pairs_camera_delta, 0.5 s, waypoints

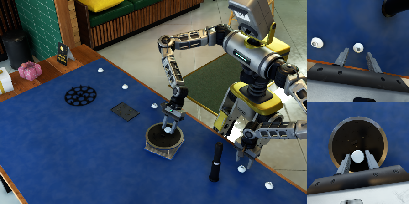R 75 136 1709, -27 90 33, -75 -42 51, 44. L 422 283 1579, 1 78 63, -67 -46 58, 54. Base. Camera 1280, -1 -77 -64

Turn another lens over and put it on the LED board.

R: position x=+1 y=-30 z=-26 rotation rx=-1.6 ry=-1.2 rz=-2.4 | L: position x=+1 y=+24 z=+18 grip=-6
